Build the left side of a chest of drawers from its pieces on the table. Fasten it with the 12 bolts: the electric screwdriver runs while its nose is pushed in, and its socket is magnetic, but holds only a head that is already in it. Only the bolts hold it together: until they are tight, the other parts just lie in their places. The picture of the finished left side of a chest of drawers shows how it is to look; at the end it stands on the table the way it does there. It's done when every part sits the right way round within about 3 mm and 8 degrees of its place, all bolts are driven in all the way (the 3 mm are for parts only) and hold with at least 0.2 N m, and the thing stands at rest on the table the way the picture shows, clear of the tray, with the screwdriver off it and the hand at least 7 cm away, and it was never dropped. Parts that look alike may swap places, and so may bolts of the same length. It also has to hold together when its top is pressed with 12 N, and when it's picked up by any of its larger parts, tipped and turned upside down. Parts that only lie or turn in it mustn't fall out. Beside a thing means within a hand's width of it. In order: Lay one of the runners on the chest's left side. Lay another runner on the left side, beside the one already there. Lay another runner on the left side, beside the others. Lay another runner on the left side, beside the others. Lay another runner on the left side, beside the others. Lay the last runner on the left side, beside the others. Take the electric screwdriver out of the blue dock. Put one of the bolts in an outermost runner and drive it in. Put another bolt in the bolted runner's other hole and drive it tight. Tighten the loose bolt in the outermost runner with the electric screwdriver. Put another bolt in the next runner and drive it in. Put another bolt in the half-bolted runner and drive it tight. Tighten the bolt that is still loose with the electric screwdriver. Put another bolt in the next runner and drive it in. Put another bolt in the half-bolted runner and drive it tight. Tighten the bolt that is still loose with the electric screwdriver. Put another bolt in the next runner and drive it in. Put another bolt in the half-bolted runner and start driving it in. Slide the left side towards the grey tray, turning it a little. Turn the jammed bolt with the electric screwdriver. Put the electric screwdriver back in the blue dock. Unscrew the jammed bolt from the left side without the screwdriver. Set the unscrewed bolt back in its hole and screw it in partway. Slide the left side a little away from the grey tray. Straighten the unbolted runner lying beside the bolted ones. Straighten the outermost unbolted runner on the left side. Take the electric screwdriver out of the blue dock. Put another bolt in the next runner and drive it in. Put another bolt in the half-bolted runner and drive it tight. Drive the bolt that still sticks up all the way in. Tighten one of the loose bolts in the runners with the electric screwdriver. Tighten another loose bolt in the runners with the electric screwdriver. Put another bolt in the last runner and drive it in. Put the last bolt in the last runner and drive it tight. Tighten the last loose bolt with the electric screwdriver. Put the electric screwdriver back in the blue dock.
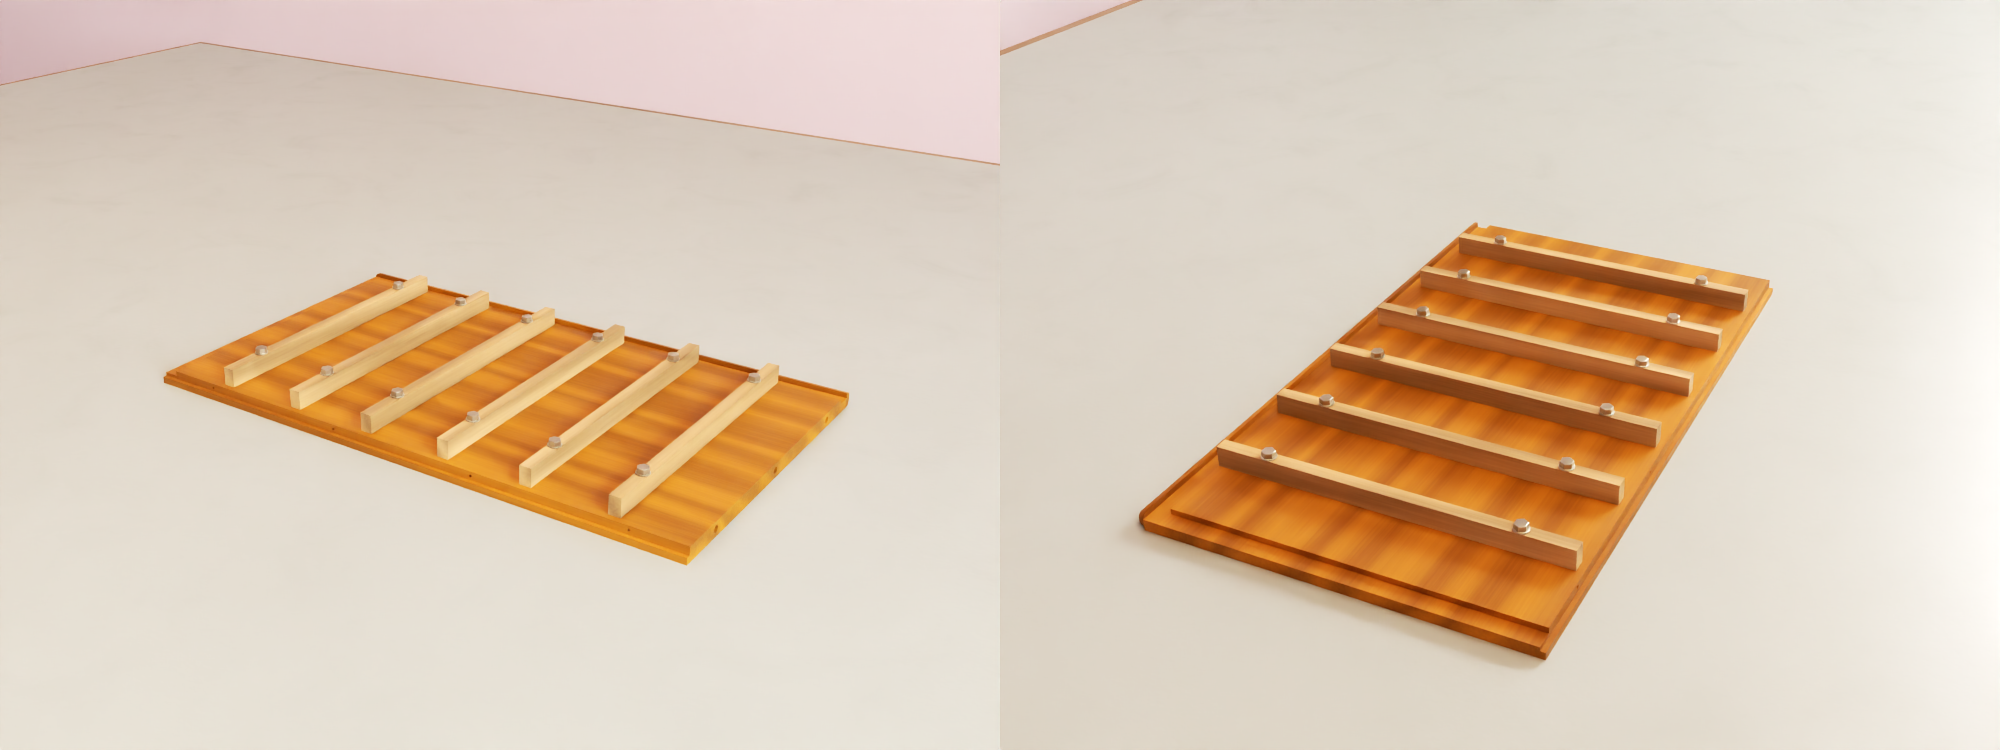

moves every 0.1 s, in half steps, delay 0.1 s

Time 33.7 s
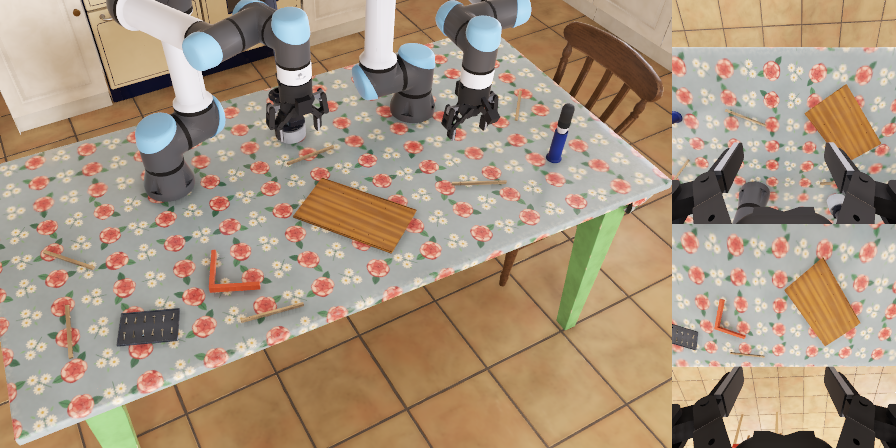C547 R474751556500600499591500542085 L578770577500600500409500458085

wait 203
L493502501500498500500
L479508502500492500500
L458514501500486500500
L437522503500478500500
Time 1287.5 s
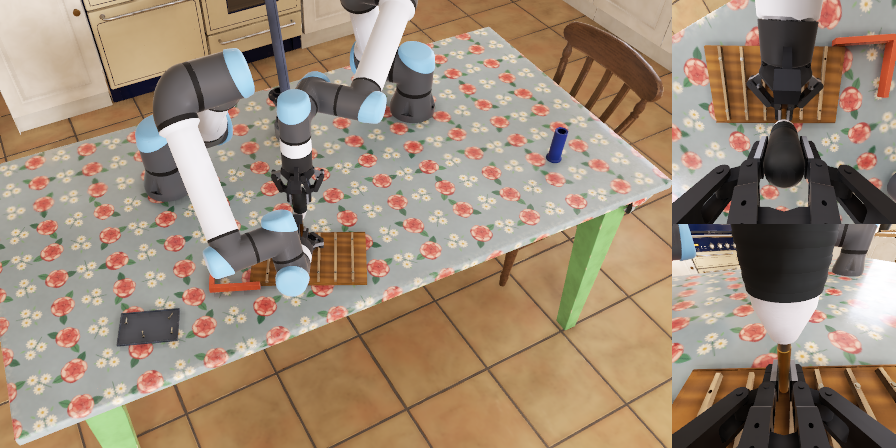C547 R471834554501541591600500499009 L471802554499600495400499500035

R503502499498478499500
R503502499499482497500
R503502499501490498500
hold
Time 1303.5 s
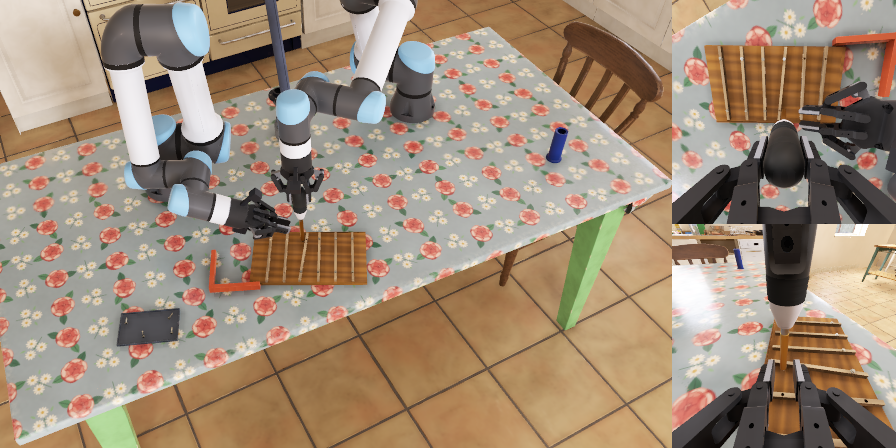C547 R460828553591541505505500400020 L471802554500600496400500500035

hold
hold
hold
hold
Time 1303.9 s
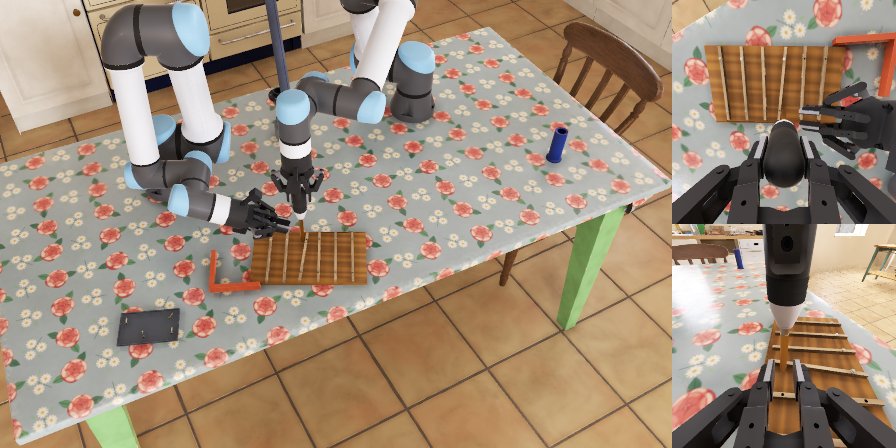C547 R460828553591541505505500400020 L471802554500600496400500500035

hold
hold
hold
hold
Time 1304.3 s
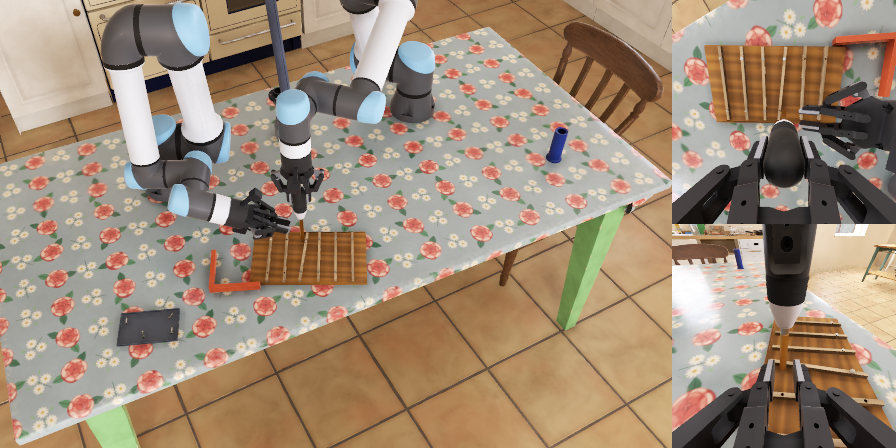C547 R460828553591541505505500400020 L471802554500600496400500500035

hold
hold
hold
hold
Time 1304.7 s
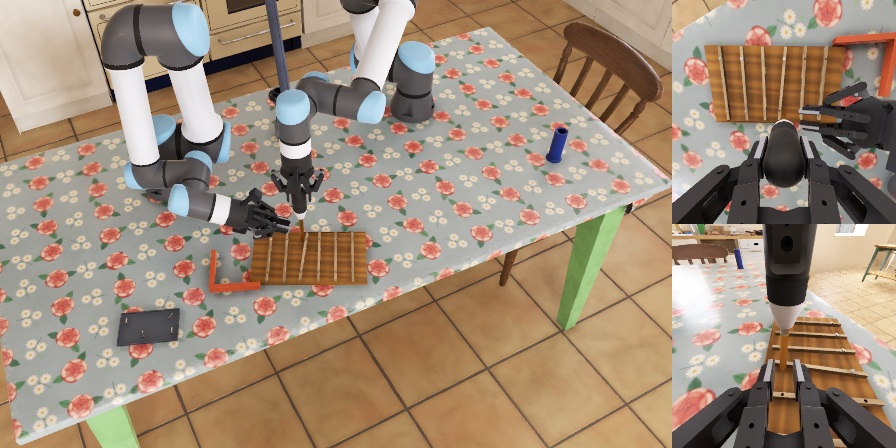C547 R460828553591541505505500400020 L471802554500600496400500500035

hold
hold
hold
hold
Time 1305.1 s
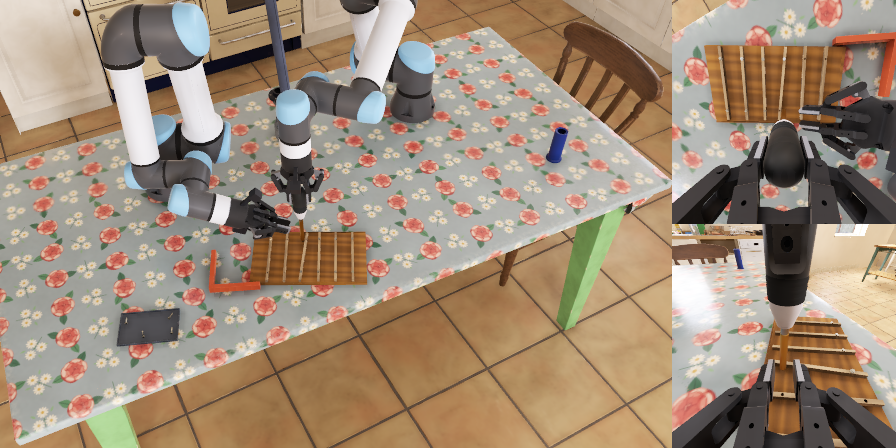C547 R460828553591541505505500400020 L471802554500600496400500500035

hold
hold
hold
hold
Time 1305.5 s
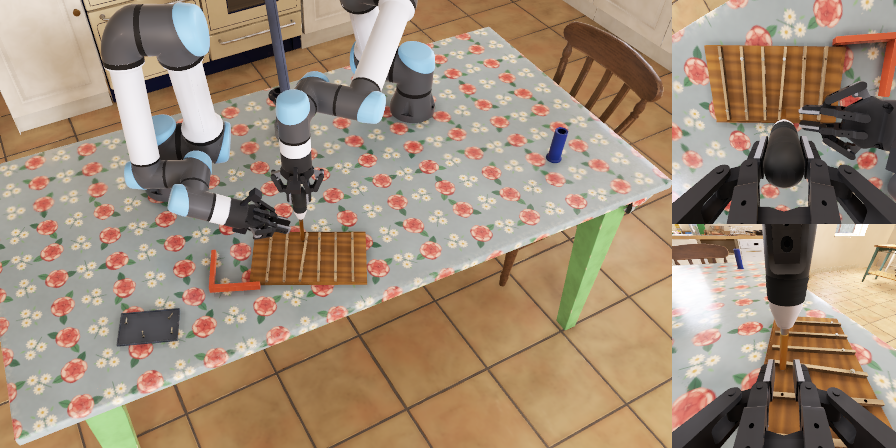C547 R460828553591541505505500400020 L471802554500600496400500500035

hold
hold
hold
hold
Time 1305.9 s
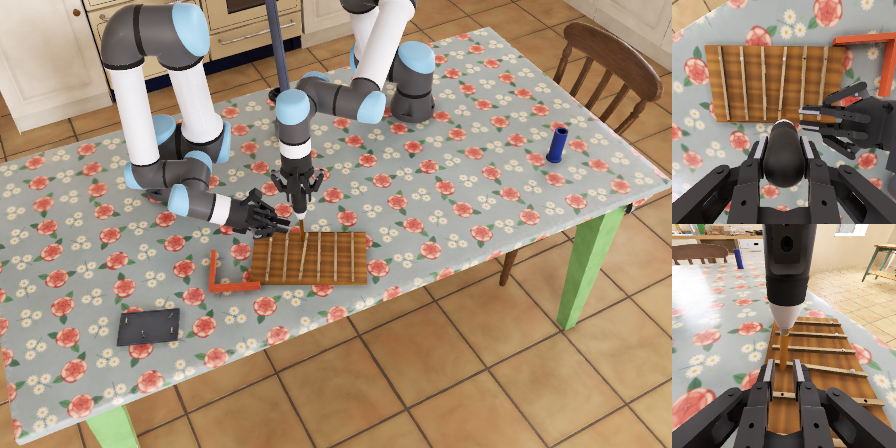C547 R460828553591541505505500400020 L471802554500600496400500500035

hold
hold
hold
hold
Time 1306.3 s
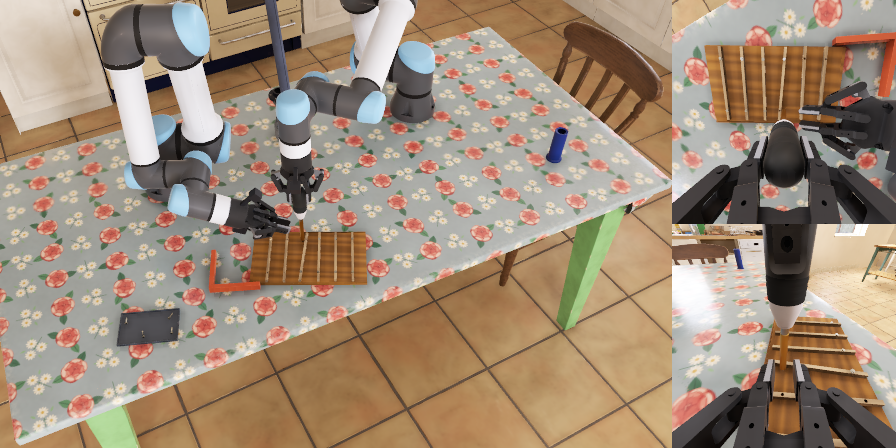C547 R460828553591541505505500400020 L471802554500600496400500500035

hold
hold
hold
hold
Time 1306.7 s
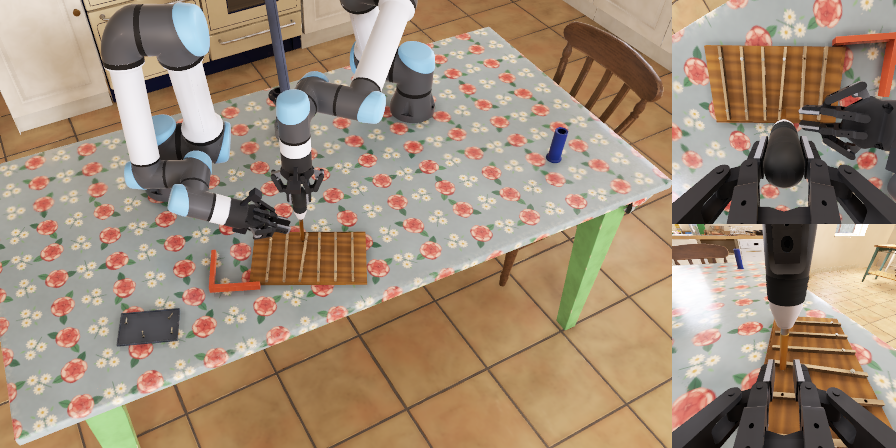C547 R460828553591541505505500400020 L471802554500600496400500500035

hold
hold
hold
R499500497
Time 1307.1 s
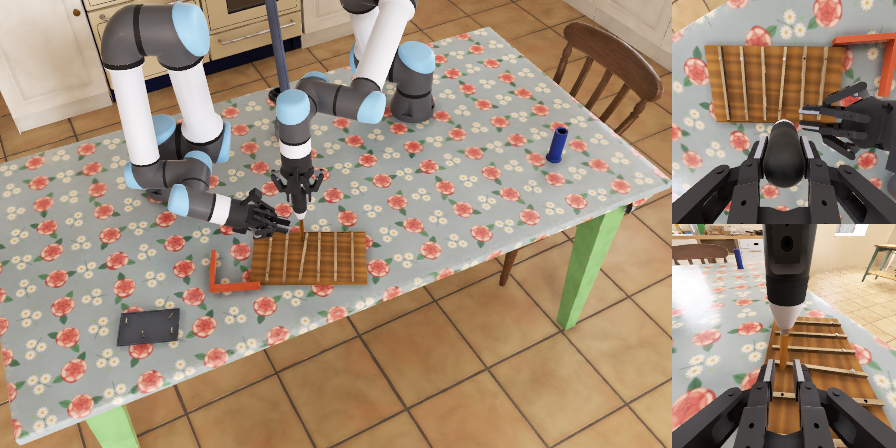C547 R460828553591541505505500400020 L471802554500600496400500500035

R497502488499500502500
R495504476499500506479
R491508461501502513500
R486512448500504520500
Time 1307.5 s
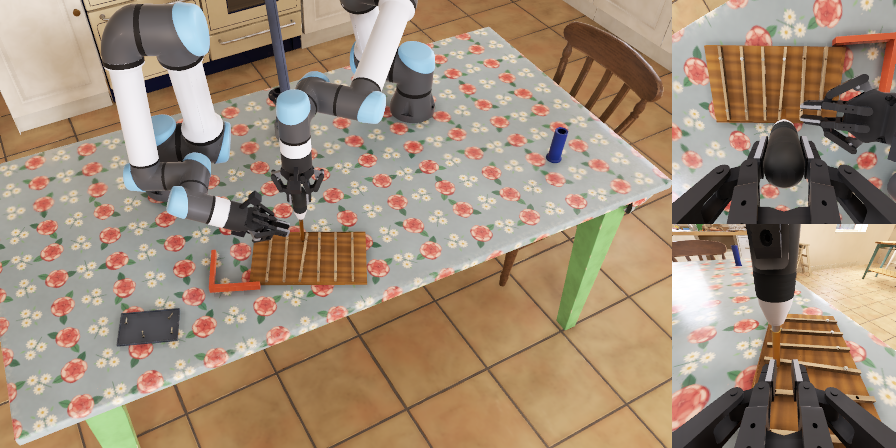C547 R459828550590544505505500400003 L471802554500600496400500500035

R482514442498504523500
R483516440498504525500
R485522445498504523500
R486530452500504520500
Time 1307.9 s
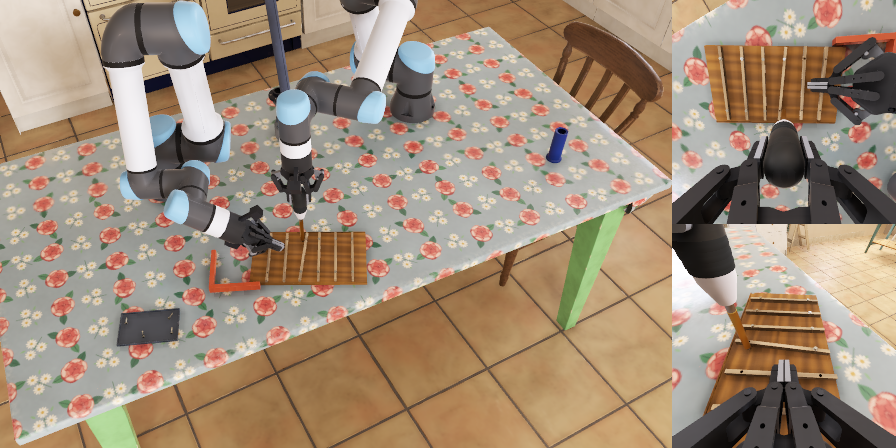C547 R456832537581558502503500400000 L471802554500600496400500500035

R491532472499504513500
R496530489
R499524497499502502500
R500516500
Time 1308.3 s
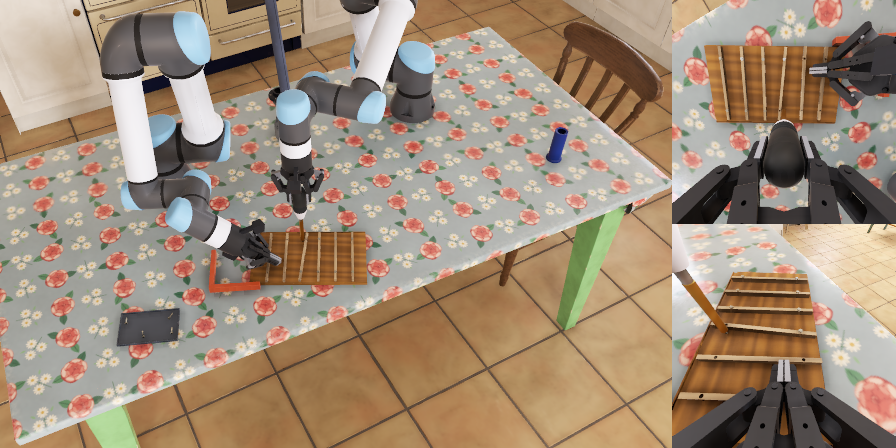C547 R454838531577564501501500400000 L471802554500600496400500500035

R502508501
hold
hold
hold
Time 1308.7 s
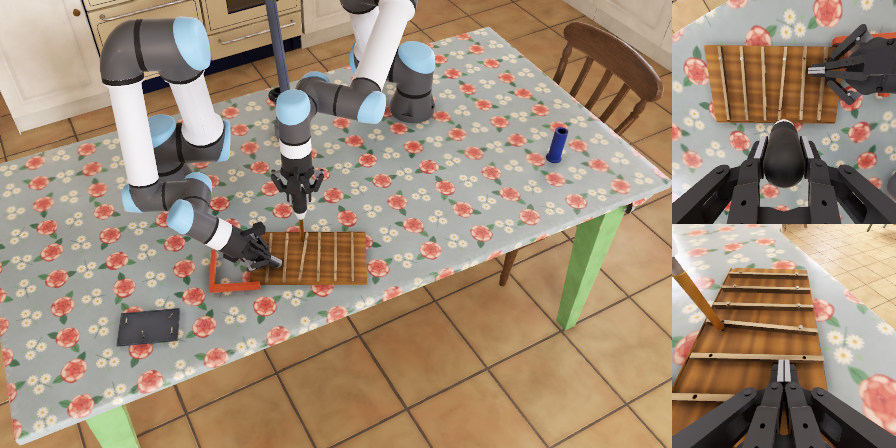C547 R454840531576565500501500400000 L471802554500600496400500500035

hold
hold
R500502500
R500504500
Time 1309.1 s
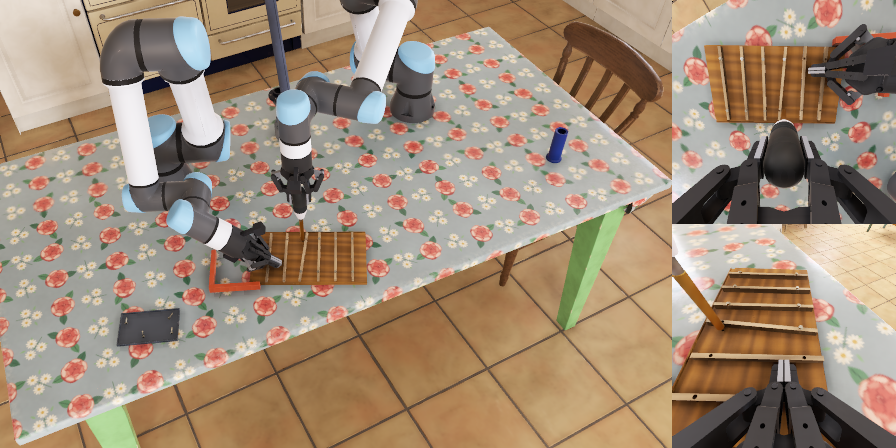C547 R454840531576564500501500400000 L471802554500600496400500500035

R500506500
R500508500
R500508500
R499510502
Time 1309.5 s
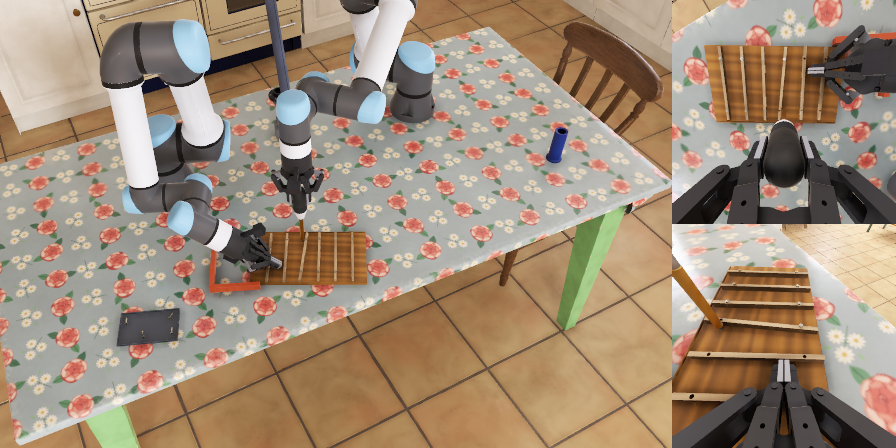C547 R454841531577564500501500400000 L471802554500600496400500500035

hold
hold
hold
hold
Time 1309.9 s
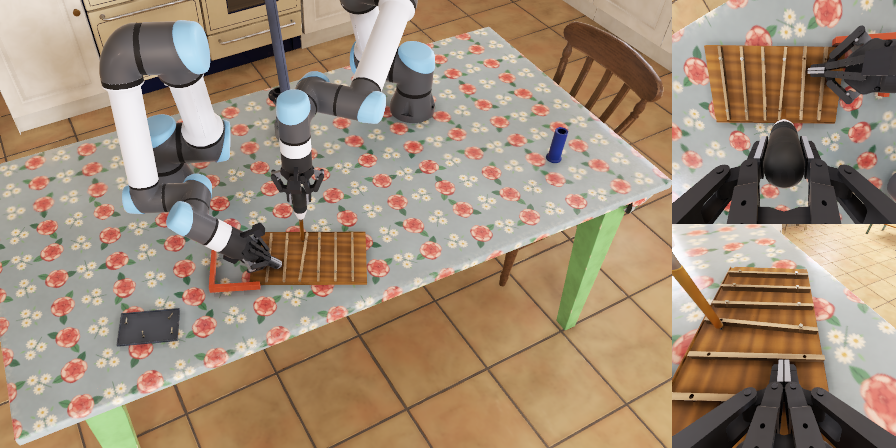C547 R454841531577564500501499400000 L471802554500600496400500500035

hold
hold
hold
hold
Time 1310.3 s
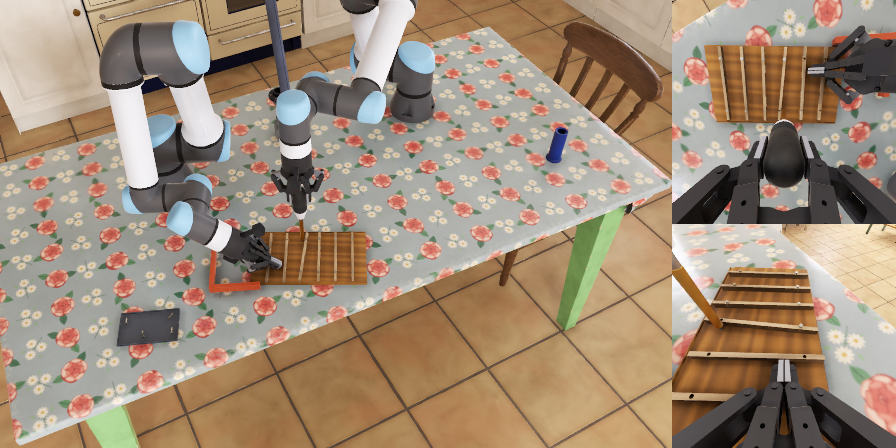C547 R454841531577564500501499400000 L471802554500600496400500500035

hold
hold
hold
hold
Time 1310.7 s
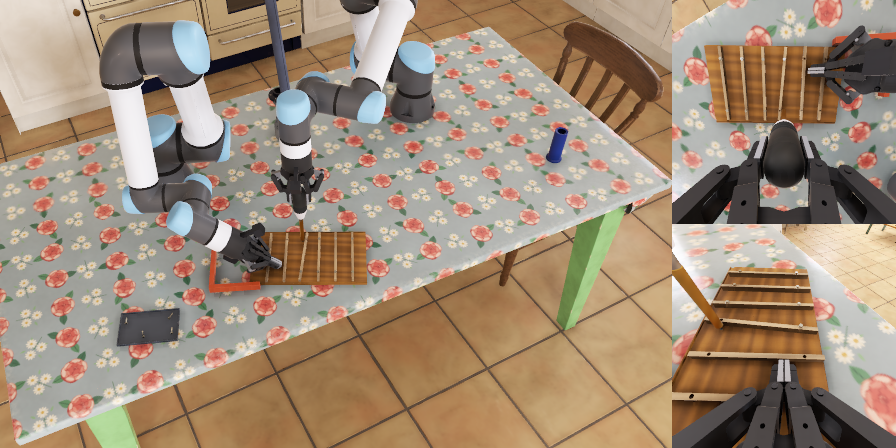C547 R454841531577564500501499400000 L471802554500600496400500500035

hold
hold
hold
hold
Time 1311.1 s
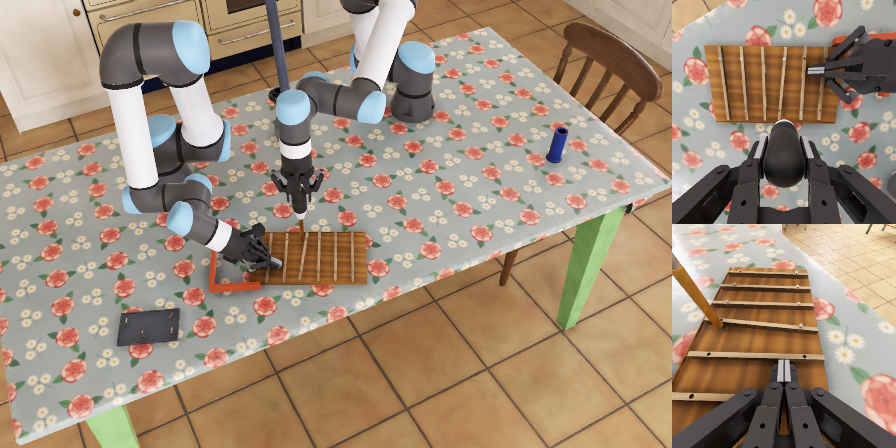C547 R454841531577564500501499400000 L471802554500600496400500500035

hold
hold
hold
hold
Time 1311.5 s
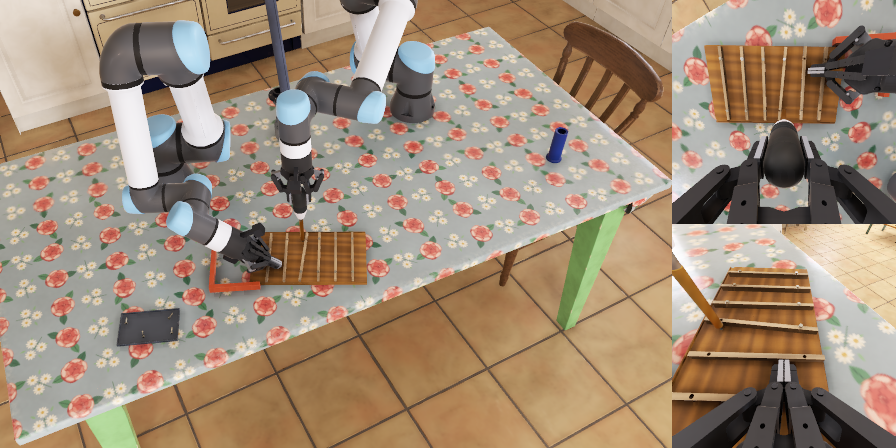C547 R454841531577564500501499400000 L471802554500600496400500500035

hold
hold
hold
hold
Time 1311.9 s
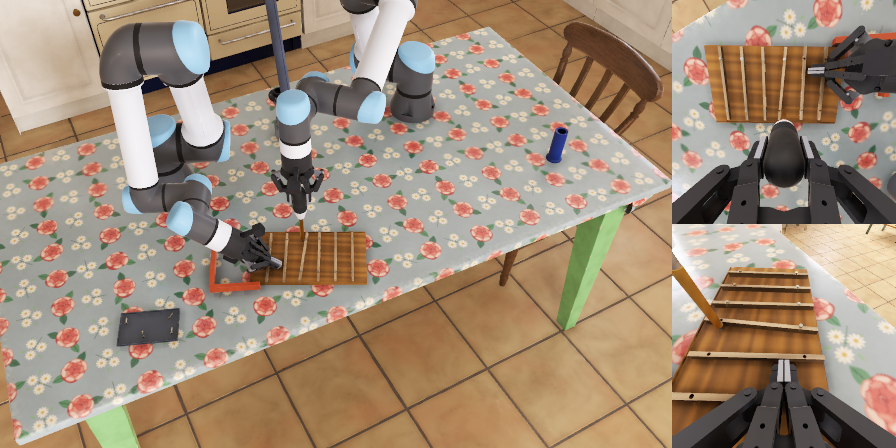C547 R454841531577564500501499400000 L471802554500600496400500500035

hold
hold
hold
hold
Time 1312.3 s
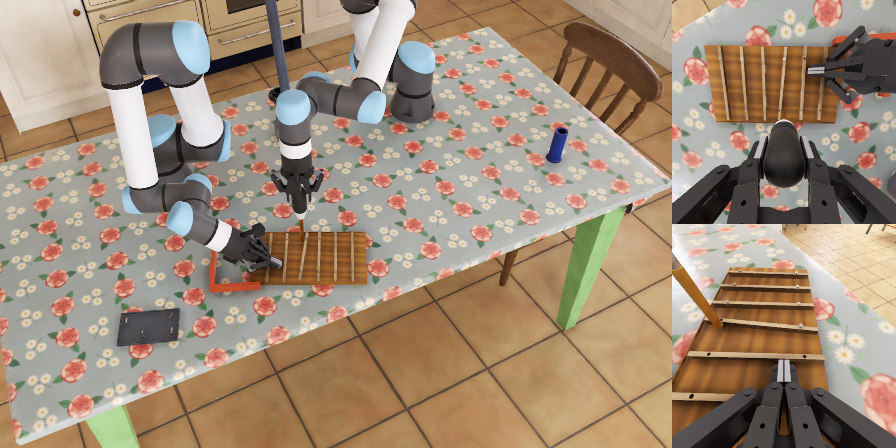C547 R454841531577564500501499400000 L471802554500600496400500500035

hold
hold
hold
hold
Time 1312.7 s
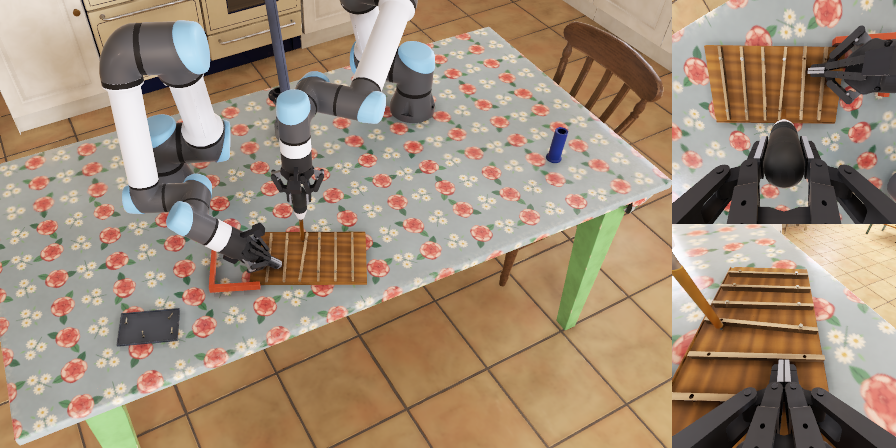C547 R454841531577564500501499400000 L471802554500600496400500500035

hold
hold
hold
hold
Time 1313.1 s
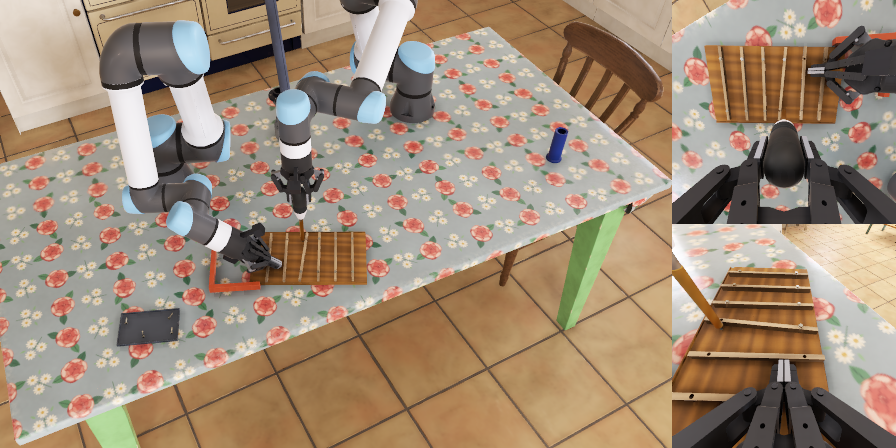C547 R454841531577564500501499400000 L471802554500600496400500500035

hold
hold
hold
hold
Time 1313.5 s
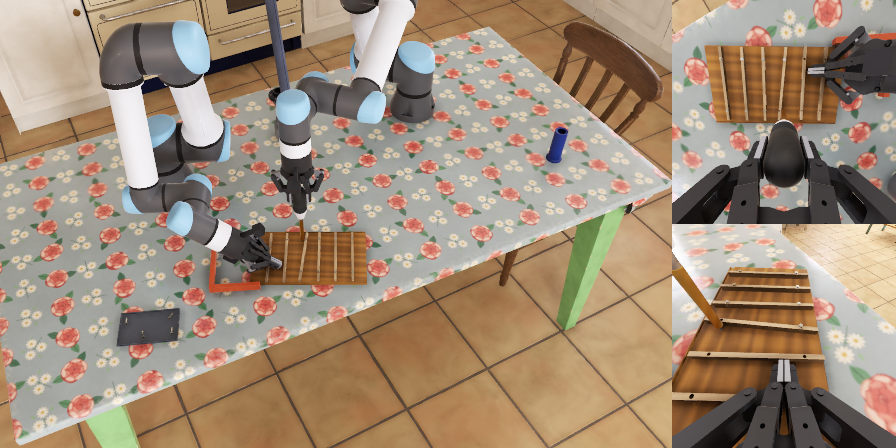C547 R454841531577564500501499400000 L471802554500600496400500500035

hold
hold
hold
hold
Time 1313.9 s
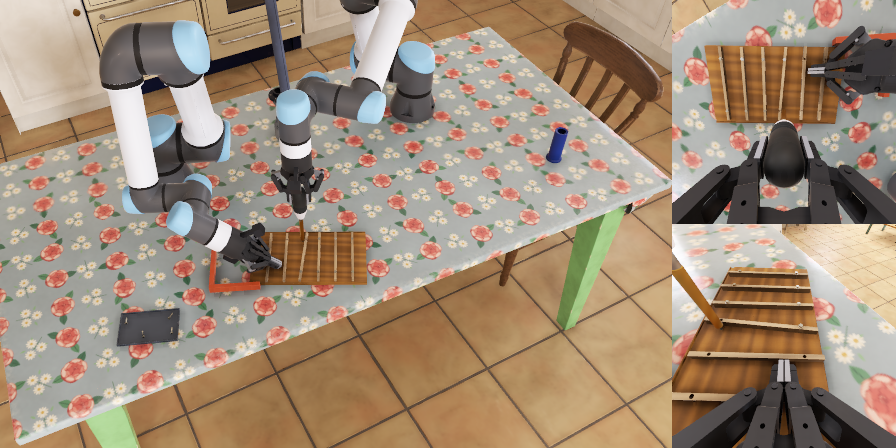C547 R454841531577564500501499400000 L471802554500600496400500500035

hold
hold
hold
hold
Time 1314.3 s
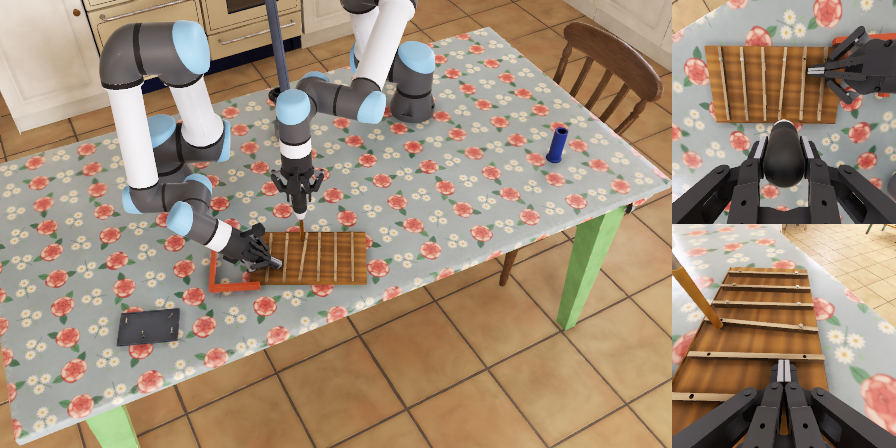C547 R454841531577564500501499400000 L471802554500600496400500500035

hold
hold
hold
hold
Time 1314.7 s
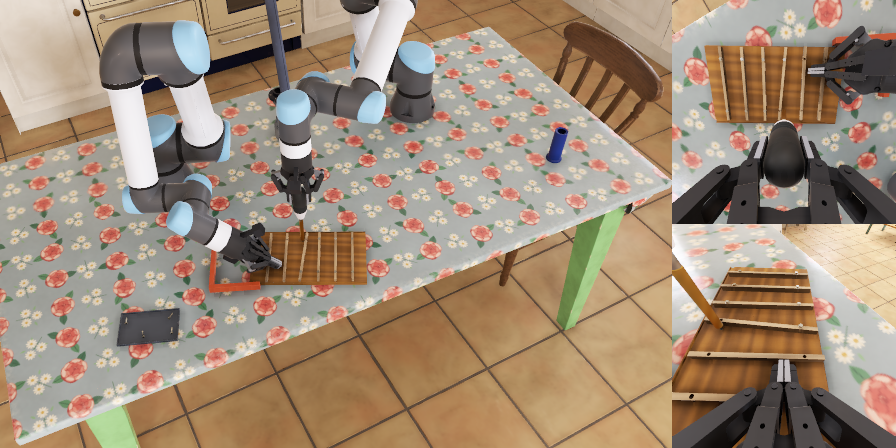C547 R454841531577564500501499400000 L471802554500600496400500500035

L500506500
L500510500
L500512500
hold
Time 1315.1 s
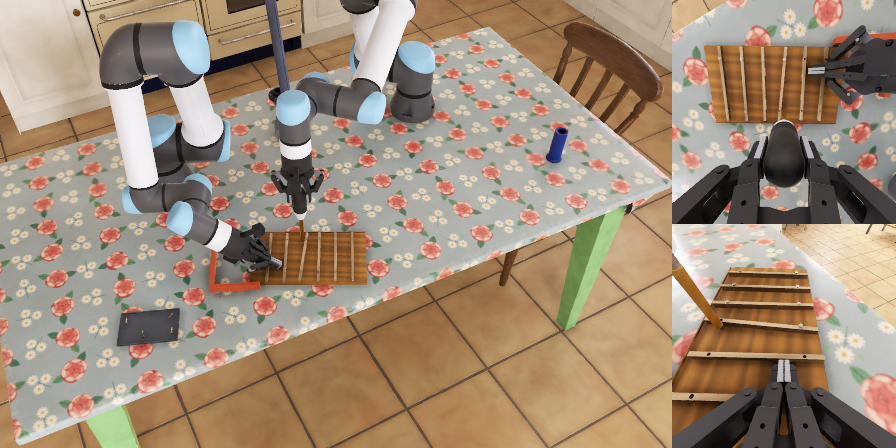C547 R454841531577564500501499400000 L471803554500600496400500500035

hold
hold
hold
R500510500
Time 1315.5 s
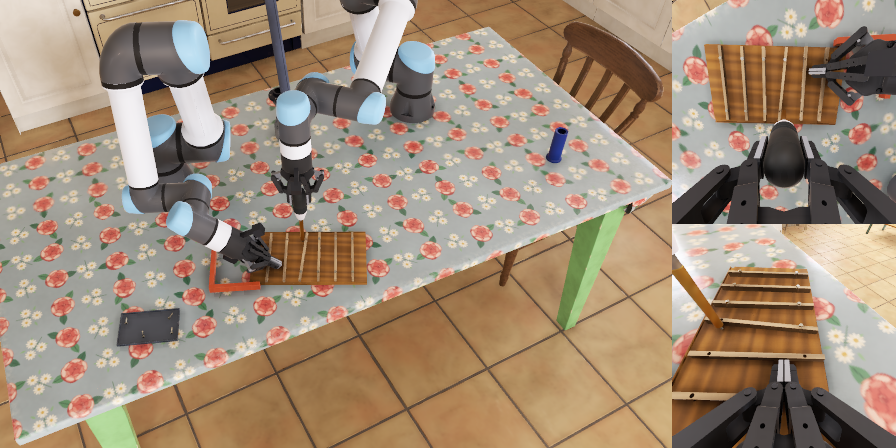C547 R454841531577564500501500400000 L471803554500600496400500499035

hold
hold
L500508500500498500500
L500508500500488500500
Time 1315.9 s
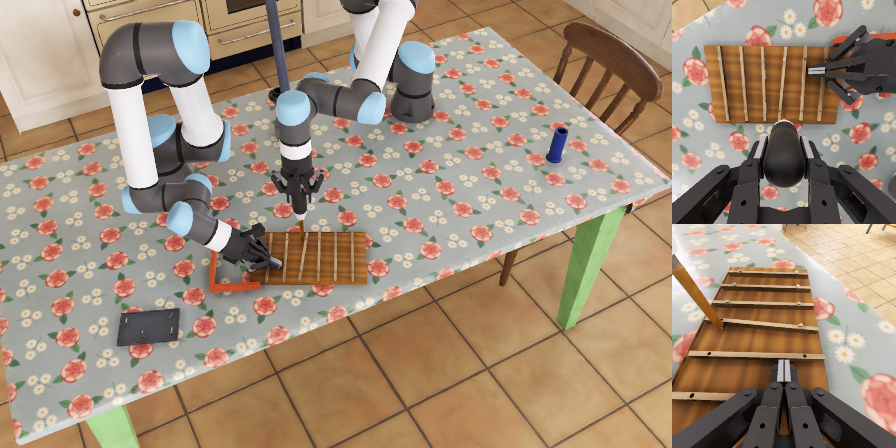C547 R454841531577564500501500400000 L471803554500600496400500500035

L500508500500478500500
L500508500498474499500
L500508500498472499500
L500506500499472502500
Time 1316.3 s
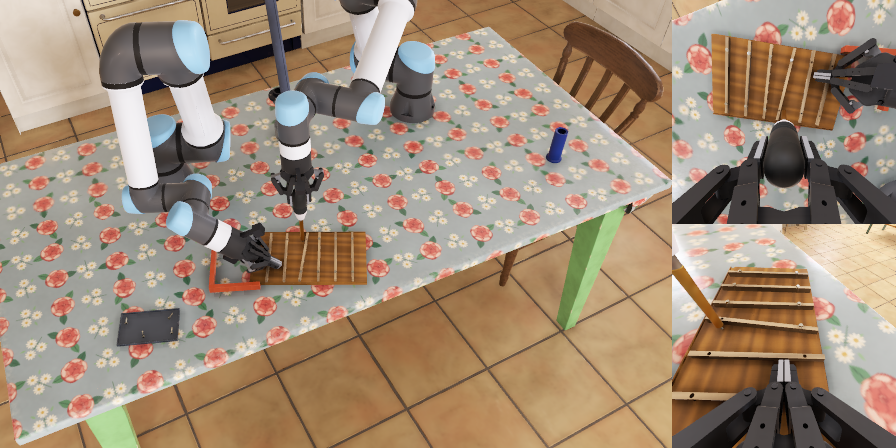C547 R454841531577564500501500400000 L471803554501600496401500484035

L500508500499472502500
L500508500500472500500
L500508500500472500500
L500508500499472502500
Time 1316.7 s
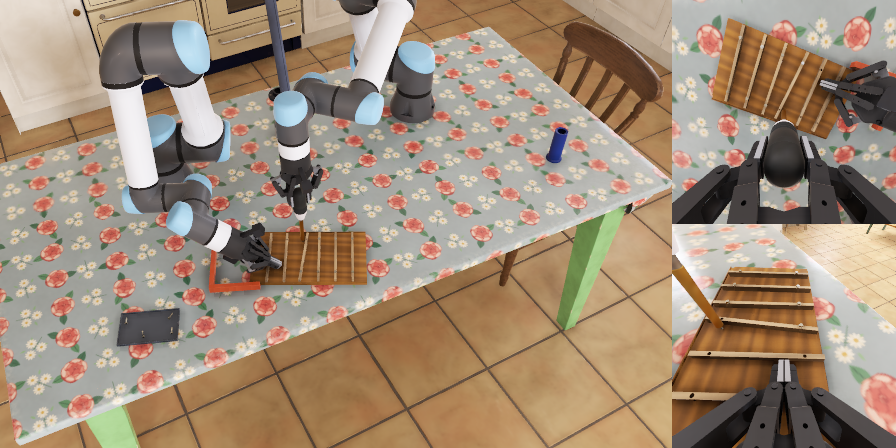C547 R454841531577564500501500400000 L471803554502600496407501464035

L500506500499472502500
L500506500500472500500
L499508502497472501500
L499508502497472501500
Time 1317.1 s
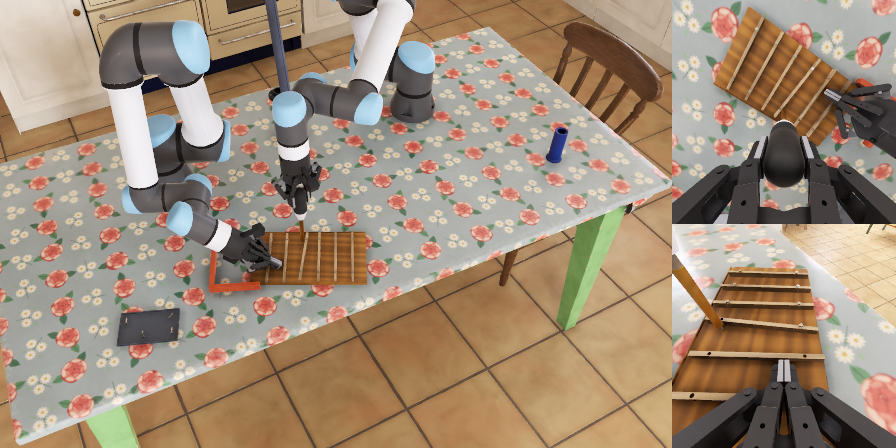C547 R454841531577564500501500400000 L471803554503600497417501445035

L500506500500472500500
L501508498499472502500
L500508500499472502500
L500506500499472502500
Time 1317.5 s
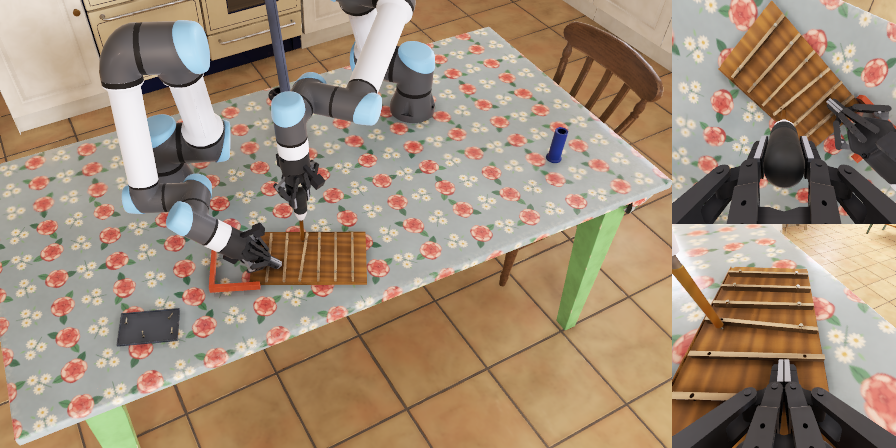C547 R454841531577564500501500400000 L471803554504600497430501429035

L498506499499472502500
L500508500499472502500
R500508500 L500508500499474502500
hold
